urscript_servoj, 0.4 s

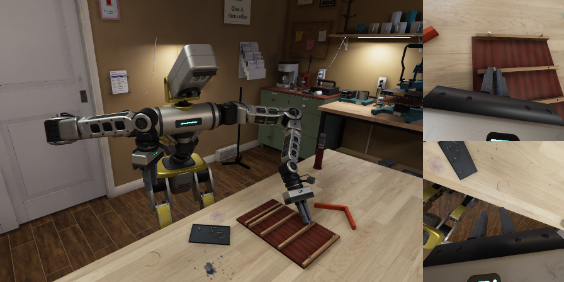R joints 110 56 -91 114 -74 99 9, 384 -224 255, 0 0 -100, 77 -64 0, 27. L joints 87 68 -120 108 -153 37 -101, 512 332 35, 68 -1 -73, -1 -100 0, 6. Torso joints 358. Base. Camera 1121 -346 679, -85 38 -36, 41 91 0
servoj([1.9113, 0.9779, -1.5910, 1.9902, -1.2905, 1.7327, 0.1509]) # right
rq_move(192) # right
servoj([1.5244, 1.1812, -2.0919, 1.8841, -2.6691, 0.6497, -1.7631]) # left
rq_move(241) # left
set_torso([0.358])
set_base([0.000, 0.000, 0.0000])

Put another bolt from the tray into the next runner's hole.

rq_move(206) # left
set_base([0.000, 0.000, 0.0003])
